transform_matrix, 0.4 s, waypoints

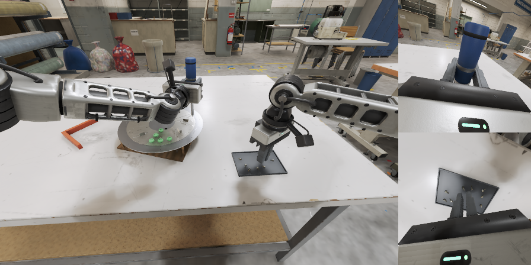R 439 -221 37, -1 0 -100, -51 86 0, 8. L 669 -25 193, 93 -36 -1, -36 -93 1, 34. Base. Head -4 38. Camera 126 -6 389, 78 -6 -62, -7 -100 0
right matrix: -0.859 -0.512 -0.006 0.439 -0.512 0.859 0.000 -0.221 0.006 0.003 -1.000 0.037; gripper: 0.008
left matrix: 0.012 -0.359 0.933 0.669 0.003 -0.933 -0.359 -0.025 1.000 0.007 -0.010 0.193; gripper: 0.034
base: 0.000 0.000 0.000
head: -0.072 0.665

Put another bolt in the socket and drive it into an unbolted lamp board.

right matrix: -0.839 -0.544 0.001 0.437 -0.544 0.839 -0.001 -0.222 0.000 -0.001 -1.000 0.032; gripper: 0.009
left matrix: 0.011 -0.359 0.933 0.669 0.003 -0.933 -0.359 -0.025 1.000 0.007 -0.009 0.192; gripper: 0.000
